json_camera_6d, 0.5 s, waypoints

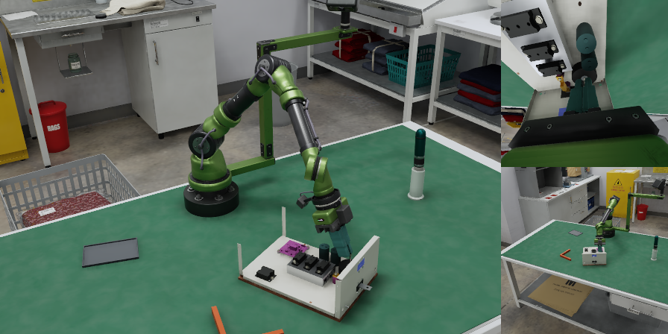R 229 203 1387, 34 91 22, 58 -39 71, 5. Camera 905, -4 -89 -46
{"arm": {"position": [0.229, 0.203, 1.387], "rotation": [-0.738, 0.117, 0.664, 0.581, -0.390, 0.714], "gripper": 0.005}}

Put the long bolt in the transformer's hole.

{"arm": {"position": [0.229, 0.206, 1.389], "rotation": [-0.738, 0.117, 0.664, 0.581, -0.390, 0.714], "gripper": 0.005}}
